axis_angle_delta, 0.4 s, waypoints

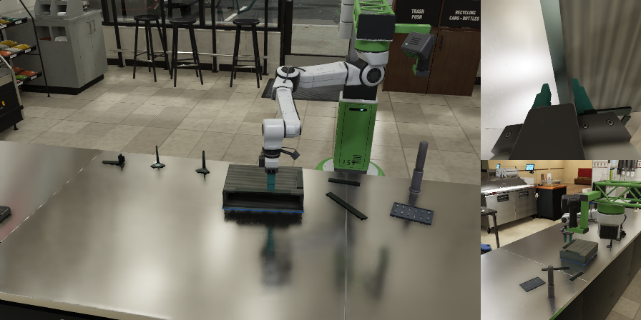R 829 -347 114, 0 0 -100, -99 -16 0, 42. Base. Camera 2297 -166 965, -87 -18 -45, -20 98 -1

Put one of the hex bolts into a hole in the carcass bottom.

position: -2.8 13.9 1.7; rotation: 0.00 0.00 1.00 16.8; gripper: 3.2
base: 0.0 0.0 0.0
